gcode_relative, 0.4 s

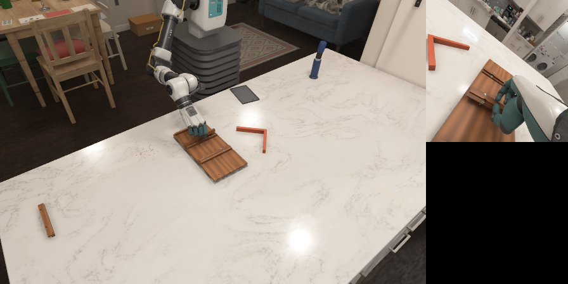R 564 -427 38, 18 3 -98, 98 -5 18, 0, tips 17 35 106, 19 55 108, 7 44 66, -10 42 59, -21 41 53. Base. Camera 1337 -915 832, -61 43 -67, 59 81 -1

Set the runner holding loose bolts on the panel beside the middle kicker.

G91 G1 X3.1 Y0.0 Z-5.6 A0.0 B5.7 C-0.4 S0.0
